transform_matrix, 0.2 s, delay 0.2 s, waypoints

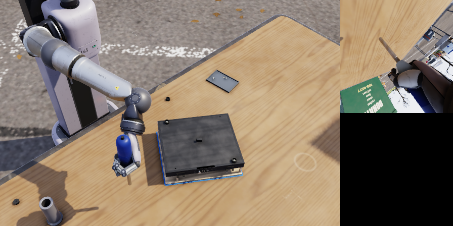R 683 -280 993, -4 -95 -31, 90 11 -43, 0, tips 31 50 88, 17 31 67, 5 30 66, -8 26 62. Base. Camera 1121 -481 1788, -48 43 -77, 66 75 1
matrix: -0.443 0.895 -0.039 0.683 0.297 0.106 -0.949 -0.280 -0.846 -0.432 -0.313 0.993; gripper: 0.000; thumb: 0.031 0.050 0.088; index: 0.017 0.031 0.067; middle: 0.005 0.030 0.066; ring: -0.008 0.026 0.062
base: 0.000 0.000 0.000

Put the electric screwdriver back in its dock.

matrix: -0.444 0.895 -0.038 0.683 0.300 0.108 -0.948 -0.278 -0.844 -0.432 -0.317 0.994; thumb: 0.028 0.062 0.081; index: 0.017 0.037 0.043; middle: 0.005 0.036 0.042; ring: -0.007 0.034 0.037
base: -0.022 -0.056 0.001
